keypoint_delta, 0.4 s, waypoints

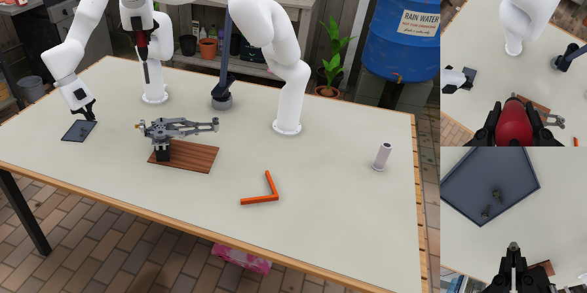R -530 781 1142, 35 93 -15, 65 -13 75, 5. L -275 459 1152, -5 93 37, 99 -1 16, 37. Camera 881, 0 64 77, 100 0 0

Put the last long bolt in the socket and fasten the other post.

R514495508536483490517490490 L500499500491500498509500501
